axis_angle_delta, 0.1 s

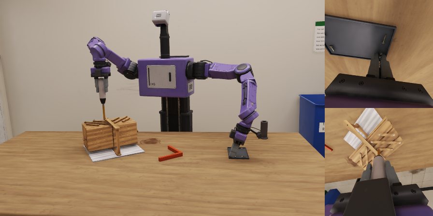R 527 -176 1085, 1 0 -100, 26 -97 0, 35. L 471 515 779, 7 -34 -94, 98 21 0, 8. Base. Camera 1859 765 1324, -89 -39 -21, -40 92 -4

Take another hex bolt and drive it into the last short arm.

right position: 0.0 0.0 -0.1; rotation: -0.05 1.00 0.09 0.2; gripper: 0.1
left position: 0.0 0.0 -0.1; rotation: -0.48 0.85 -0.23 0.1; gripper: 1.1
base: 0.0 0.0 0.0
